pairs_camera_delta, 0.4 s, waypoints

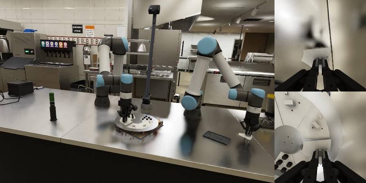R -83 182 1111, -6 97 25, -64 16 -76, 7. L 748 275 1110, -5 97 24, 93 13 -35, 7. Camera 532, 5 -97 -25

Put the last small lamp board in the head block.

R: position x=+0 y=+10 z=+1 grip=-1 | L: position x=+0 y=+0 z=+0 grip=-1
